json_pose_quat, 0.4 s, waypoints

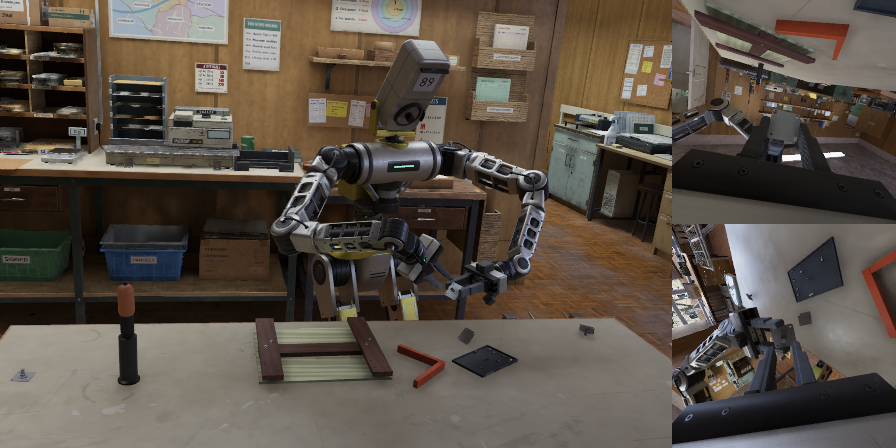R 470 -130 967, 0 77 -64, -1 -64 -77, 22. L 471 -75 933, 0 -99 -15, 100 0 -1, 39. Base. Camera 1575 -1142 1515, -81 51 -28, 51 85 6
{"right": {"position": [0.470, -0.130, 0.967], "rotation": [0.425, -0.905, 0.004, 0.001], "gripper": 0.022}, "left": {"position": [0.471, -0.075, 0.933], "rotation": [0.460, 0.535, 0.536, -0.463], "gripper": 0.039}, "base": [0.000, 0.000, 0.000]}

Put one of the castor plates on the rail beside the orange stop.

{"right": {"position": [0.470, -0.097, 0.943], "rotation": [0.419, -0.908, -0.004, 0.002]}, "left": {"gripper": 0.029}}
